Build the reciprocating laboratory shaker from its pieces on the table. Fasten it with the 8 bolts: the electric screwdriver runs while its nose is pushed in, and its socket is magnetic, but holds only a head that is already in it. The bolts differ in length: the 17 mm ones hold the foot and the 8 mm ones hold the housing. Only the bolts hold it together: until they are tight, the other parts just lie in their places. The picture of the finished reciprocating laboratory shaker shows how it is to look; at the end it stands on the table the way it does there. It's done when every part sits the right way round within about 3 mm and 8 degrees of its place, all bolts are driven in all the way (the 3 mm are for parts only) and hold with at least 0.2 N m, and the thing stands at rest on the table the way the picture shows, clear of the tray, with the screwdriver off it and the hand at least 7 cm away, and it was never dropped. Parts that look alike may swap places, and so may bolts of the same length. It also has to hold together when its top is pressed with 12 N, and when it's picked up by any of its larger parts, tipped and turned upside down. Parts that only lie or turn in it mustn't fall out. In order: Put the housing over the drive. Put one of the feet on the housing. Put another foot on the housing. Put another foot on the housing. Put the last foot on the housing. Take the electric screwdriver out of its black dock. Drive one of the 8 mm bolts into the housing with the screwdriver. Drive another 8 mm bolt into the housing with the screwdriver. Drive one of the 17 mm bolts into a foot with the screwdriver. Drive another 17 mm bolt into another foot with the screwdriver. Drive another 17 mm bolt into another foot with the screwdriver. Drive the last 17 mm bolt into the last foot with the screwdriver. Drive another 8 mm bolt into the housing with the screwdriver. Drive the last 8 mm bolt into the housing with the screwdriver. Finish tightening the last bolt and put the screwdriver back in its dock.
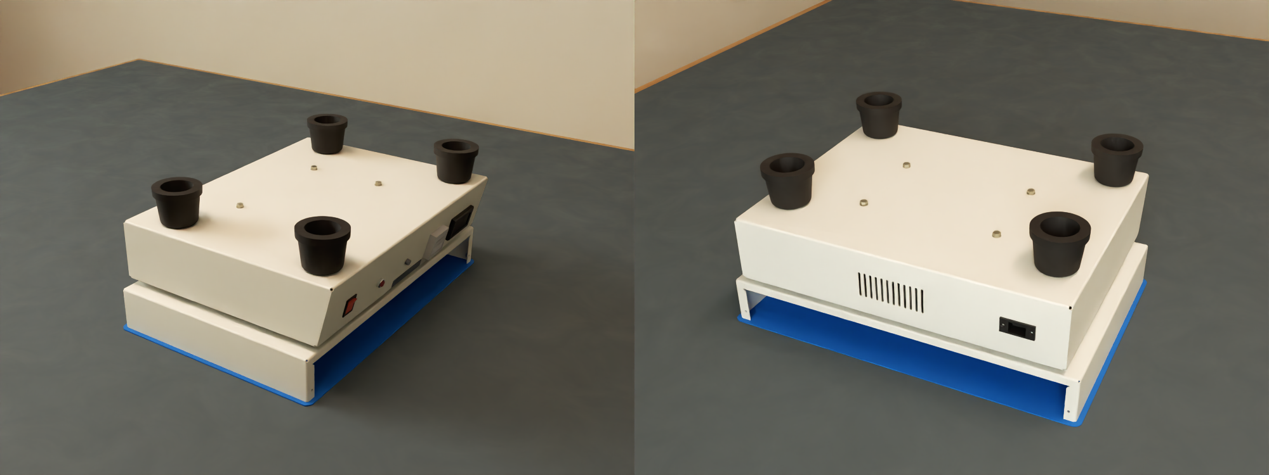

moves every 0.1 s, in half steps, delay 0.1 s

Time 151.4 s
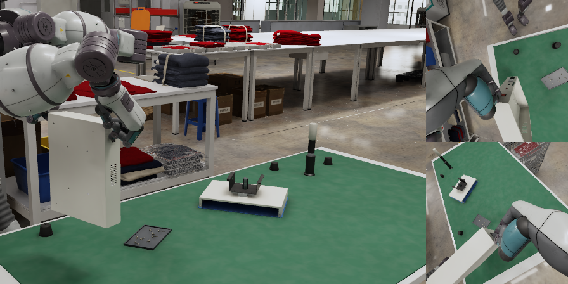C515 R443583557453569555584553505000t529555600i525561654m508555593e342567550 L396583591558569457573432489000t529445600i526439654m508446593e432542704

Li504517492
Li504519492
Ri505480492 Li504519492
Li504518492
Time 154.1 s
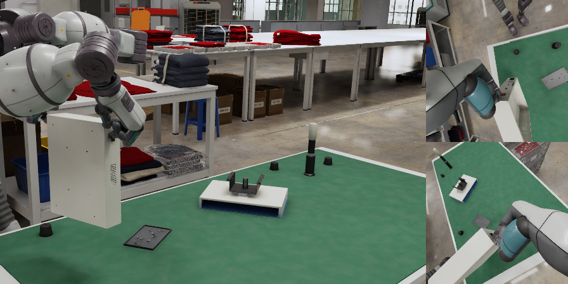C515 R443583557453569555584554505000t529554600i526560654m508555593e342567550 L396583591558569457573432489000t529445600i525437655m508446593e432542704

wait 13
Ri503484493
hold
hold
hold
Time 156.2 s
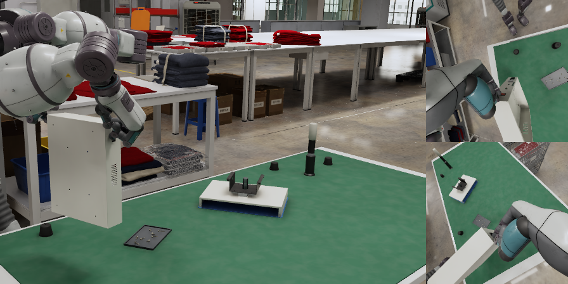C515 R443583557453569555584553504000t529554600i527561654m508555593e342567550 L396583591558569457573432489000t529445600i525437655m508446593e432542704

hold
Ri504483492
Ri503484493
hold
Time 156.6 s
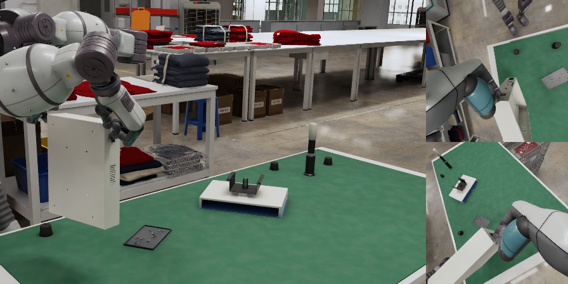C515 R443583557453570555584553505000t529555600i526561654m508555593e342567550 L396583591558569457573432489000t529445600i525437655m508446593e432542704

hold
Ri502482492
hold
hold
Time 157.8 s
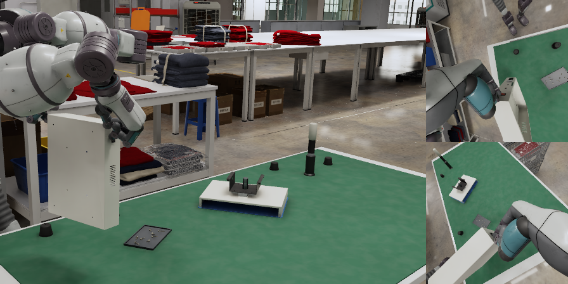C515 R443583557453569555584553505000t529555600i526561654m508555593e342567550 L396583591558569457573432489000t529445600i525437654m508446593e432542704

Ri505480492
Li504519492
Ri505481492
Ri504483493
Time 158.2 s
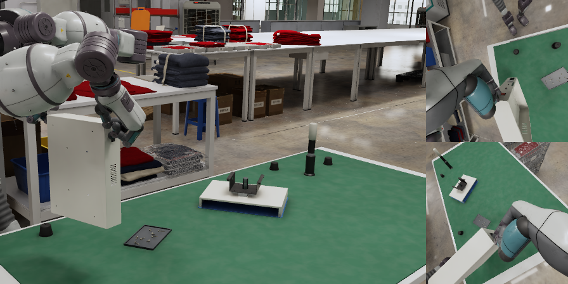C515 R443583557453569555584554505000t529553600i526558653m508555593e342567550 L396583591558569457573432489000t529445600i525436655m508446593e432542704

hold
hold
Ri504484493
hold
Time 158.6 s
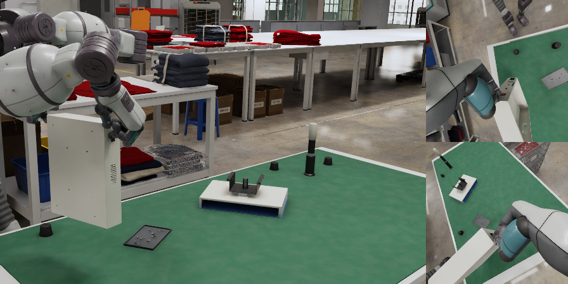C515 R443583557453569555584554505000t529553600i526558653m508555593e342567550 L396583591558569457573432489000t529445600i525437655m508446593e432542704

Ri503485494
hold
hold
hold
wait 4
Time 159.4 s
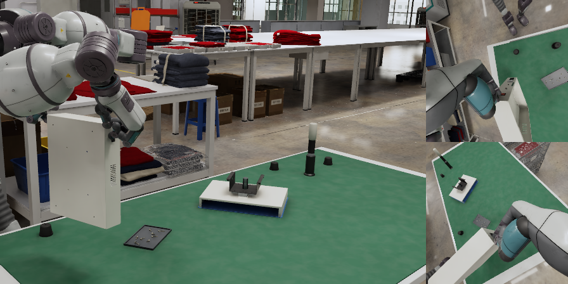C515 R443583557453569555584554505000t529554600i526559653m508555593e342567550 L396583591558569457573432489000t529445600i525437655m508446593e432542704

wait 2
Ri503485493
hold
Ri503485493
Ri504483493 Li503517493
Ri503484494 B500501500
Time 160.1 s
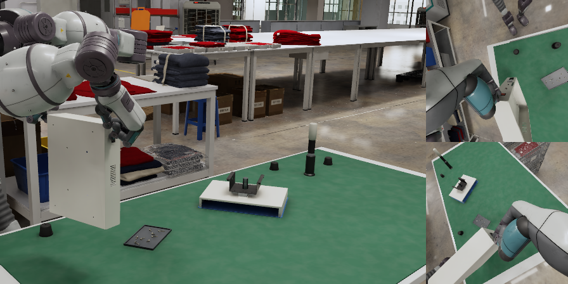C515 R443583557453569555584553505000t529555600i525561654m508555593e342567550 L396583591558569457573432489000t529445600i525437655m508446593e432542704

B500502499
Ri504483493 B501503499
Ri502484493 Li504520492 B501504499
B501505499
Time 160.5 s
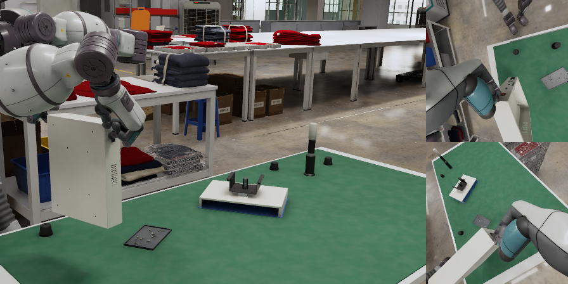C515 R443583558453569555584554505000t529554600i526559653m508555593e342567551 L397583592558569457573432489000t529445600i525436655m508446593e433542705

Ri503486494 Li503518492 B501506498
Li504519492 B501507497
B501508497
B501508497
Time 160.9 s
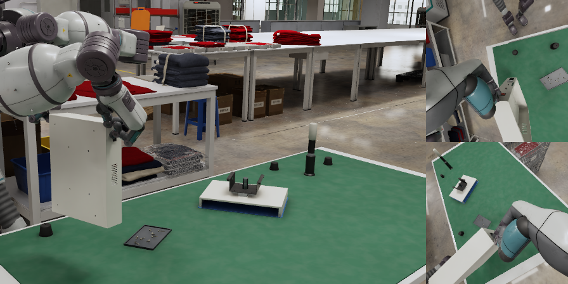C515 R443583559453569555584554504000t529553600i526558653m508555593e343567553 L397583593558569457573432488000t529445600i525437655m508446593e434542706

B502509497
Ri502487494 B502510497
B502510497
B502510496
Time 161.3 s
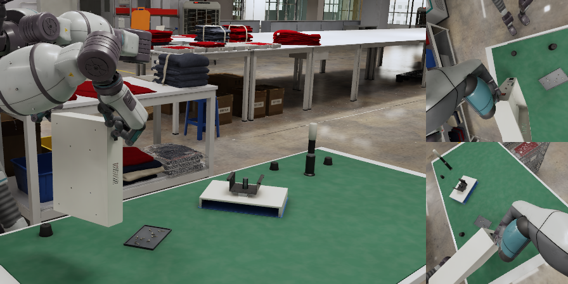C515 R444583562454569555584554503000t529554600i525562654m508555593e343567556 L399583596557569456573432488000t529445600i525437655m508446593e436542709

Ri503484493 Li503517493 B502511496
B502512496
B502511496
B502511496
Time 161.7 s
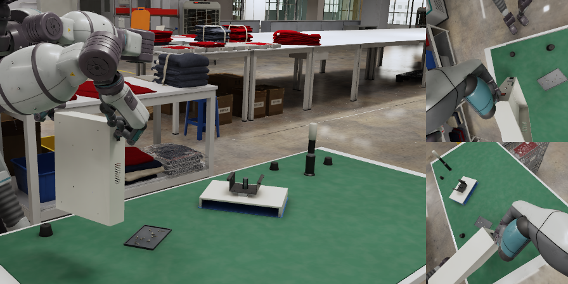C515 R445583564455569556585553502000t529555600i525562654m508555593e343567559 L399583599557569455572432487000t529445600i525437655m508446593e438542711

B502511497
B502511497
B502511496
Ri503482493 B501511496
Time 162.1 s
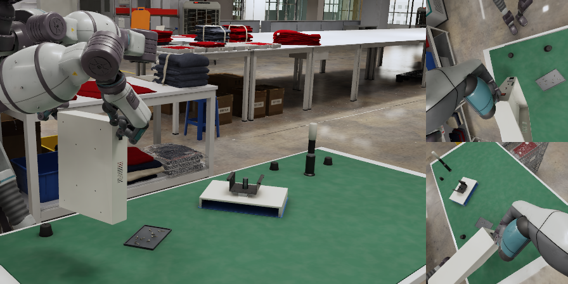C515 R446583566455569556585553501000t529555600i525562654m508555593e344567562 L401583602556569455572432486000t529445600i525437655m508446593e441542713

B501510497
B501509497
Ri499482492 B502508497
Ri498484493 Li503517493 B502508497
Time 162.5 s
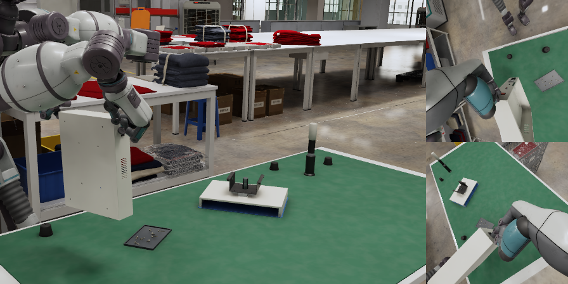C515 R446583568456569557585553500000t529554600i528559654m508555593e345567565 L401583604556569454572432486000t529445600i525436655m508446593e442542715

B502507498
B501507498
B501506498
B500505498
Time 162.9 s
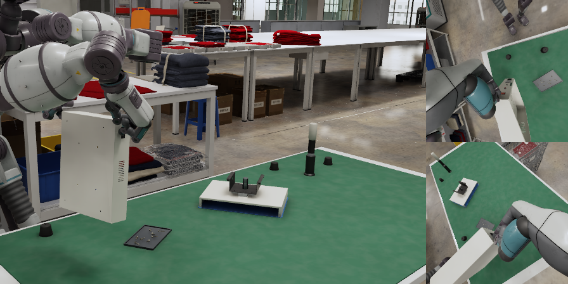C515 R447583570456569557584554500000t529554600i526559653m508555593e346567567 L403583605556569454572432485000t529445600i525435655m508446593e444542717

B500503499
Li503518493 B500502499
hold
hold
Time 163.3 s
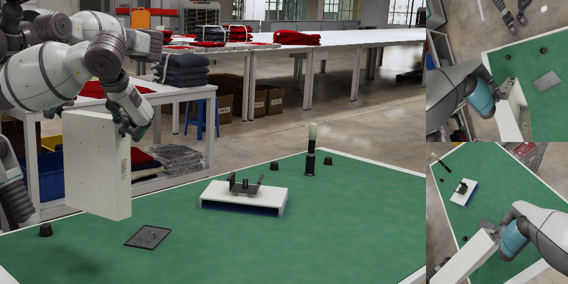C515 R447583570456569557584554500000t529554600i526559653m508555593e345567568 L402583606556569454572432485000t529445600i525435655m508446593e444542717

Li503518493 B501501500
Li503519492 B501503500
Ri503485493 B501505499
Li503518493 B501506498
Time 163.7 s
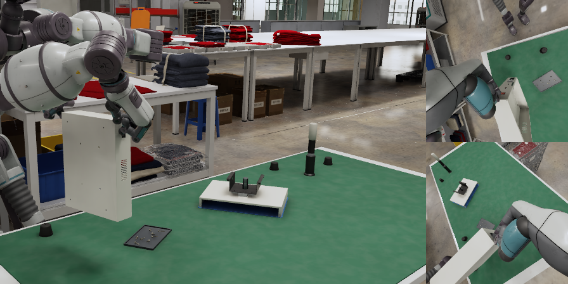C515 R447583571456569557584554500000t529554600i526560654m508555593e346567569 L403583607555569454572432485000t529445600i525436655m508446593e445542718

Li503518493 B501508497
Ri504483492 B501509497
Ri503485493 B502510496
Ri503485494 B502512496
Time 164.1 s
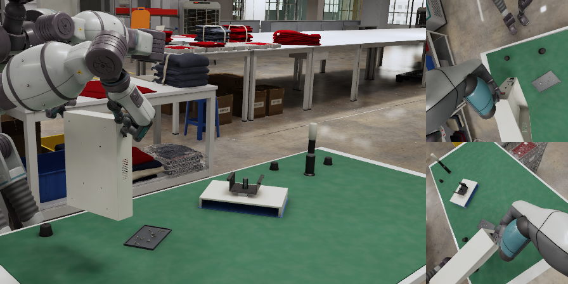C515 R448583573457569558585553499000t529555600i526560654m508555593e346567571 L404583609555569453572432484000t529445600i525435655m508446593e447542720

Ri502486494 B502514495
B502515495
Ri502482492 B503516495
B504518494
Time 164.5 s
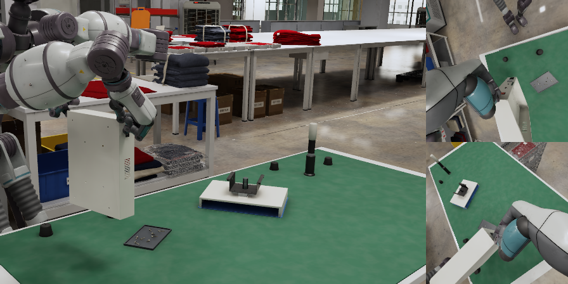C515 R449583576458569558585553498000t529555600i526561654m508555593e347567576 L406583613554569452571432483000t529445600i525435655m508446593e450542723

Ri504481492 B504519493
Ri505481492 B504521493
B503522493
Ri504482492 B504523492
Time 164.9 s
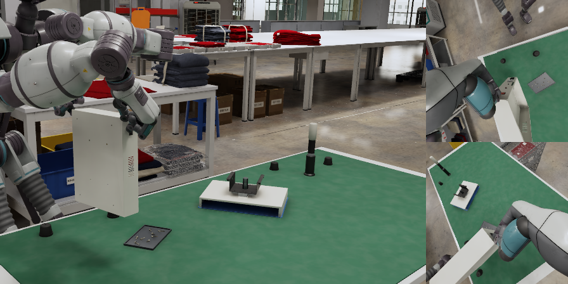C515 R451583580459569559584554496000t529554600i526559654m508555593e349567582 L408583618553569451571432482000t529445600i525435655m508446593e455542727

B504524492
B505526491
B505528491
B505529490
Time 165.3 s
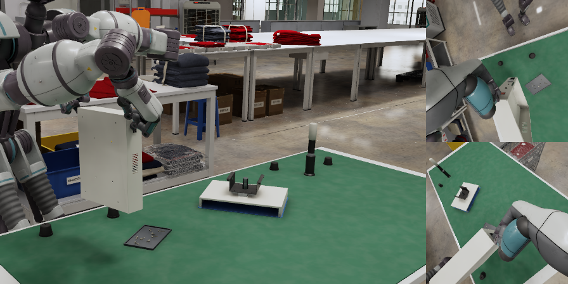C515 R453583585461569560584553494000t529554600i526559653m508555593e352567590 L411583625552569450571432480000t529445600i525435655m508446593e461542732

Ri504484493 B505530490
B505531490
B506532490
B506532489
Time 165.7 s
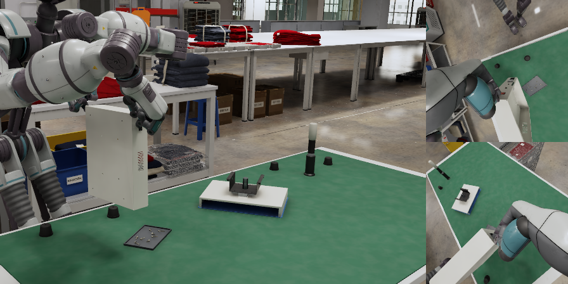C515 R456583592462569561584553491000t529554600i526559653m508555593e355567599 L416583633551569449570432478000t529445600i525435655m508446593e468542738

B506533488
B506535488
Ri503484493 B507536488
B507537488
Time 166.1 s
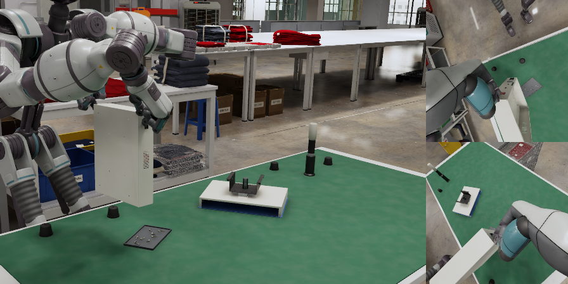C515 R459583598464569562584553489000t529554600i526559653m508555593e358567609 L420583639549569447569432476000t529445600i525435655m508446593e476542744

B507538487
Ri503484493 B507539487
B507539487
B507539487
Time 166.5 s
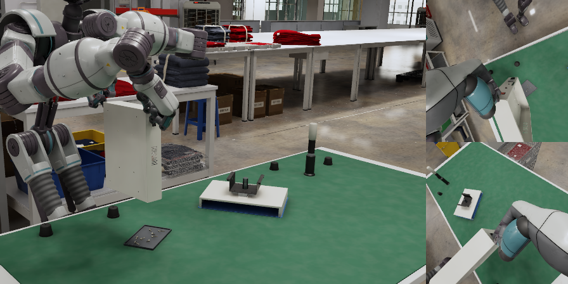C515 R464583607467569564583553485000t529554600i526559654m508555593e363567621 L426583650547569445568432473000t529445600i525435655m508446593e486542751

Ri503484493 B507540486
B508541486
B508542486
B508542486
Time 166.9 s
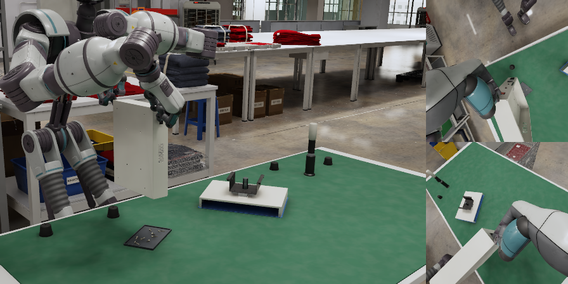C515 R468583614469569565583553482000t529554600i526560654m508555593e368567632 L433583659545569443567432470000t529445600i525435655m508446593e496542758

Ri503484493 B508543486
B508543486
B508543485
B508543485
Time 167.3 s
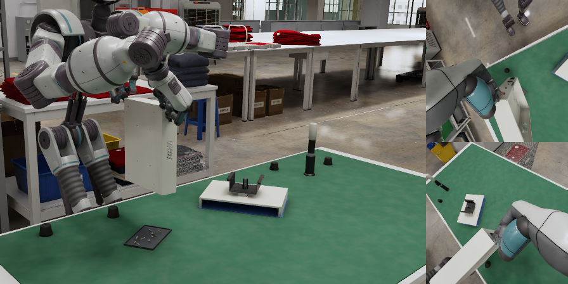C515 R474583623472569566582553479000t529554600i526560654m508555593e375567644 L440583668542569441566432467000t529445600i525435655m508446593e507542765

B508544485
B508544485
B508544485
B508544485
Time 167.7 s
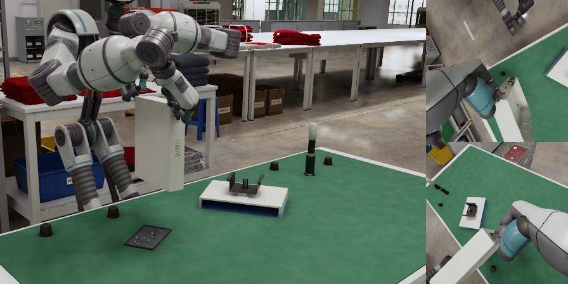C515 R480583631475569567581553475000t529554600i526560654m508555593e381567657 L448583678540569440564432465000t529445600i525435655m508446593e519542771

B508544486
B508544485
B508544485
B508544485
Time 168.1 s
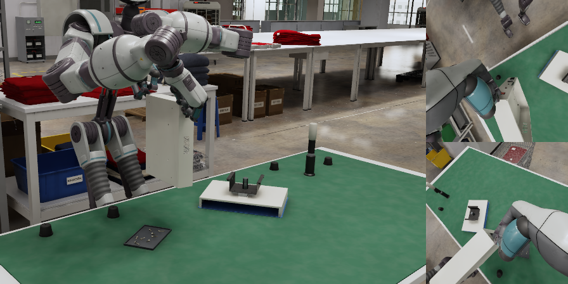C515 R485583637477569568580553472000t529554600i526560654m508555593e388567669 L455583686537569438563432462000t529445600i525435655m508446593e531542777

L510496491 B508544486
B508543486
B508543486
B508542485
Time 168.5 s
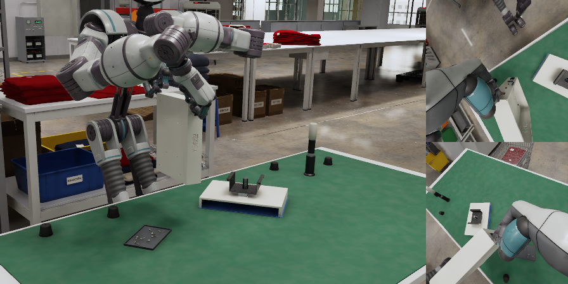C515 R492583646481569569578553469000t529554600i526560654m508555593e396567680 L464583696535569437561432459000t529445600i525435655m508446593e543542783

B507542485
B507542486
B507541487
B508540487
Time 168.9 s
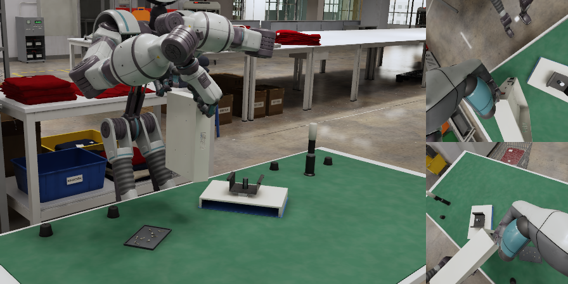C515 R498583653483569570577553465000t529554600i526560654m508555593e404567691 L472582704532569435560432457000t529445600i525435655m508446593e555542787

B508540486
B507540486
B507539487
B507537488
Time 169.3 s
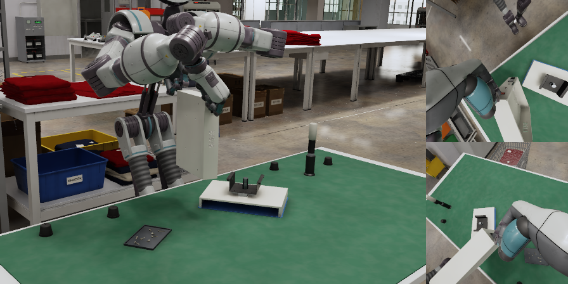C515 R505583659486569571576553463000t529554600i526560654m508555593e412567701 L481583711530569434558432455000t529445600i525435655m508446593e566542791

B507536488
B506536488
B506535488
B506534488
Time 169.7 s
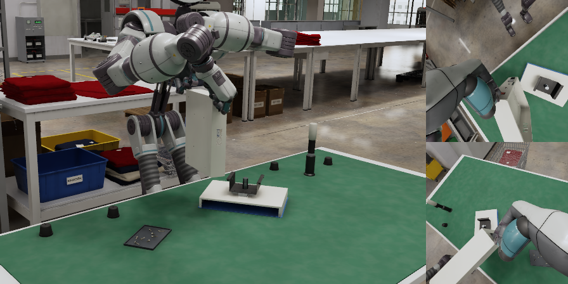C515 R510583663488569571575553460000t529554600i526560654m508555593e419567709 L487583716528569433557432453000t529445600i525435655m508446593e576542795

B506533489
B506532490
B505531490
B505529490
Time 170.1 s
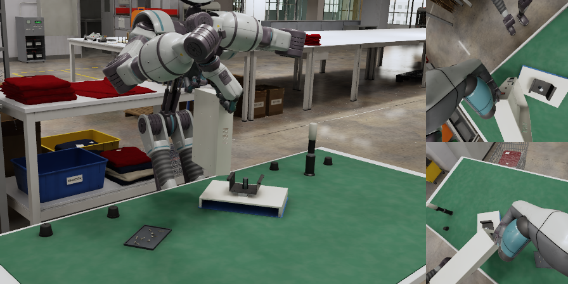C515 R515583668490569571573553458000t529554600i526560654m508555593e426567717 L494583722526569432555432451000t529445600i525435655m508446593e586542797

B505528490
B505527491
B505526491
B504525492
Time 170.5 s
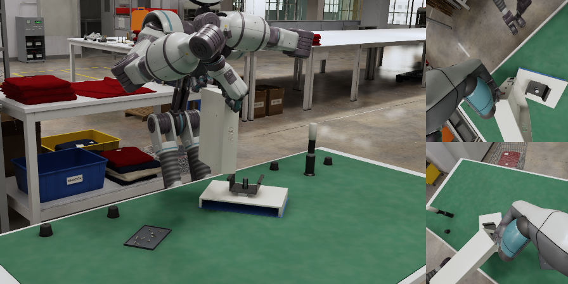C515 R520583672492569572572553456000t529554600i526560654m508555593e432567723 L500583726524569432554432450000t529445600i525435655m508446593e594542799

B504524492
B504522493
B504520493
B503519493
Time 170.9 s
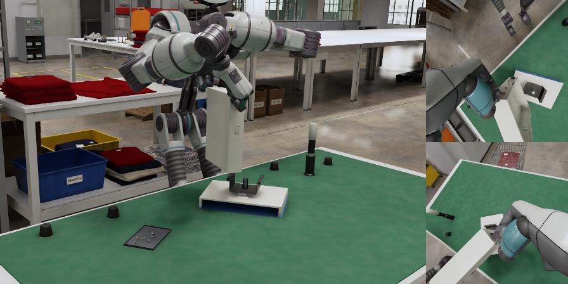C515 R524583675494569572571553455000t529554600i526560654m508555593e437567728 L506582730522569431553432449000t529445600i525435655m508446593e601542801

B503518494
B503517495
B503515495
B502513495
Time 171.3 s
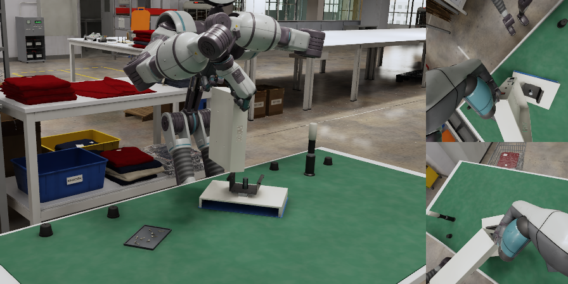C515 R527583678495569572570553453000t529554600i526560654m508555593e441567732 L510582732521569431552432448000t529445600i525435655m508446593e606542802

B502512496
B502510497
B502509497
B501507497
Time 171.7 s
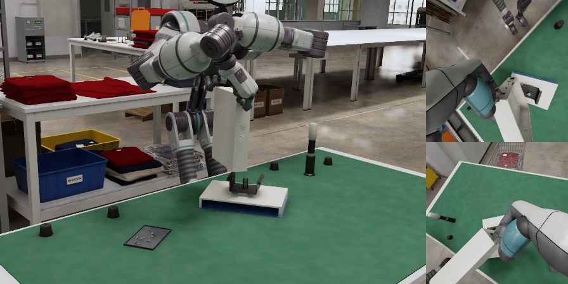C515 R529583679496569572570553453000t529554600i526560654m508555593e443567734 L512583734520569431551432447000t529445600i525435655m508446593e609542802

B501506498
B501504499
B500503499
hold
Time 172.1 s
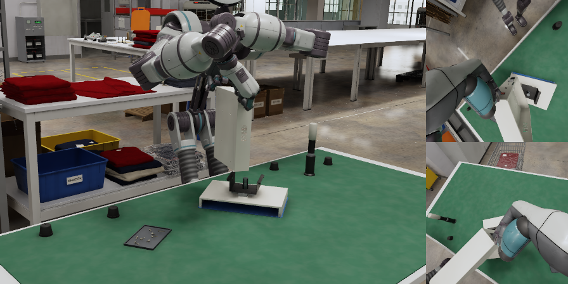C515 R530583680496569572570553452000t529554600i526560654m508555593e444567735 L513583734520569431551432447000t529445600i525435655m508446593e610542803

hold
hold
hold
hold
hold
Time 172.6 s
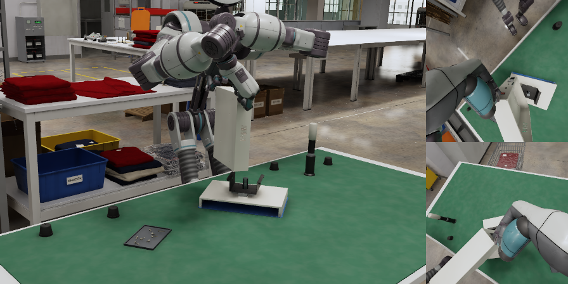C515 R529583680496569572570553452000t529554600i526560654m508555593e444567735 L513583734520569431551432447000t529445600i525435655m508446593e610542803

hold
hold
hold
hold
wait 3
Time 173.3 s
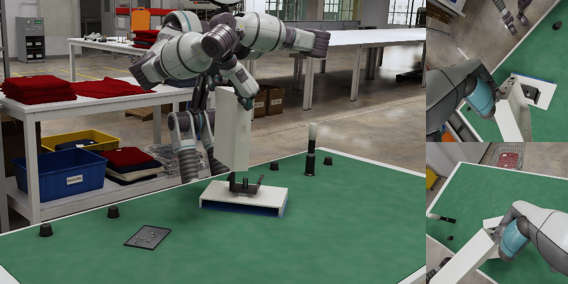C515 R529583680496569572570553452000t529554600i526560654m508555593e444567735 L513583734520569431551432447000t529445600i525435655m508446593e610542803

hold
hold
hold
hold
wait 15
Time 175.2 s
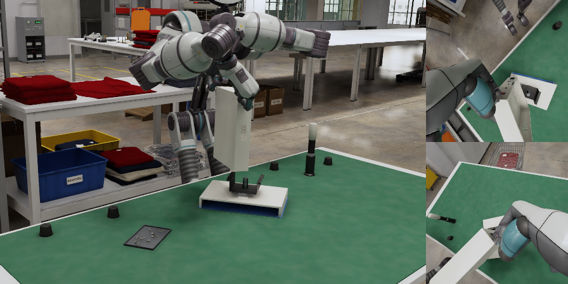C515 R529583680496569572570553452000t529554600i526560654m508555593e444567735 L513582734520569431551432447000t529445600i525435655m508446593e610542803

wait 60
L508496488
R498500512
hold
hold
hold
hold
hold
hold
hold
hold
hold
hold
R494500513 L506496487496500499500
R490500511502500501500 L504496487496502499500
R480500510502504501500 L502496488496504499500
R470500509502508501500 L499496489496508499500
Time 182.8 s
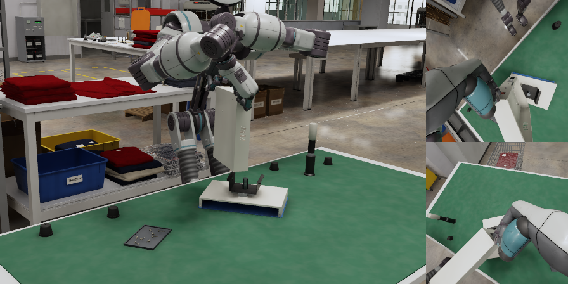C515 R527583680498569572568554450000t529554600i526561654m508555593e443567735 L512582734518569430549432446000t529445600i525435655m508446593e610542803

R455500508503512499500 L495496490498512499500
R444502509504516499500 L492496491498516499500
R435506510504520499500 L491500490498520499500
R431512510504524501500 L493506489498526499500
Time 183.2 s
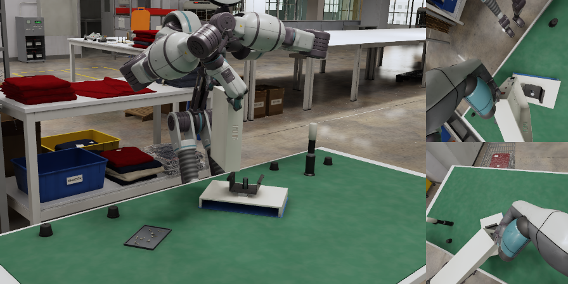C515 R517584679508569572561554442000t529555600i526561654m508555593e432569738 L509583735508570429541433439000t529445600i525434655m508446593e609543802

R425520510504528501500 L496512488497528501500
R422528512504530499500 L498518487497530501500i503518493
R425536515504530499500 L499528485498530499500
R435542518504528499500e408508547 L499536483500530500500
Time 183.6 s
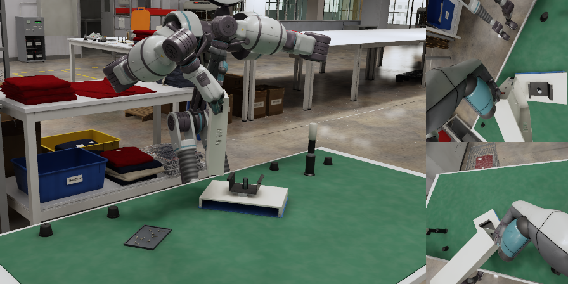C515 R502589679524568570547555431000t529555600i526561654m508555593e414572745 L507588735493571430527434430000t529445600i525433656m508446593e611547803

R447546520504524499500 L502540482500526500500
R459548520504520499500 L506540481498522499500
R474550521504516499500 L508540482497518501500
R481544519503512499500 L508534484496514501500
